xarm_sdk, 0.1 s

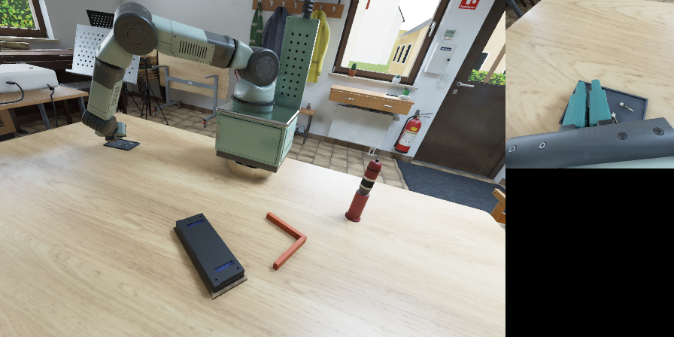R 133 -564 41, -67 -49 -56, -59 81 0, 8. Camera 804 250 458, -84 -25 -49, -35 93 12
arm.set_servo_cartesian([133.3, -563.5, 40.5, 179.9, -55.9, -143.5])
arm.set_gripper_position(75)

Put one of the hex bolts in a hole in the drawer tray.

arm.set_servo_cartesian([144.1, -549.9, 60.3, 179.9, -53.7, -146.6])
arm.set_gripper_position(0)
